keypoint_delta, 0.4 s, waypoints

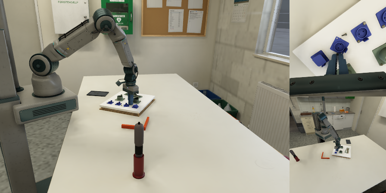R -83 521 1303, 0 100 -1, -65 0 76, 5. Base. Camera 569, 1 34 94, 100 -2 0

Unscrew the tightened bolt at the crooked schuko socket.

R500501500502500496496500504 B500500501
